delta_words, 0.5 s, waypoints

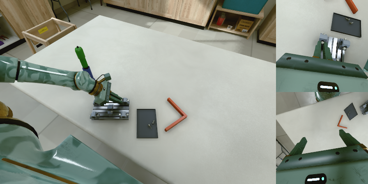R 310 139 95, 0 100 1, -87 0 50, 110. L -94 564 385, 70 72 3, 1 2 -100, 8. Base. Camera 606, 0 79 61, 100 0 0

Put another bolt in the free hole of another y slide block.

R right 0 L left 1 open 15
